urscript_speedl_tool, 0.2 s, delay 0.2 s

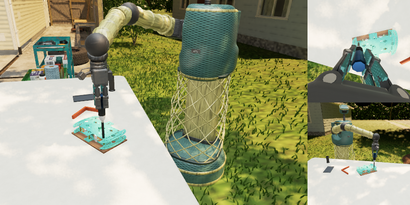R -203 383 868, 0 100 0, -35 0 94, 26. Base. Camera 599, 1 40 92, 100 -3 0

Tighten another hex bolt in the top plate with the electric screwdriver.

speedl(in_tool([0.000, 0.001, 0.005, 0.00, 0.00, 0.00]), a=5)
rq_move(255)
set_base([0.000, 0.000, 0.00])
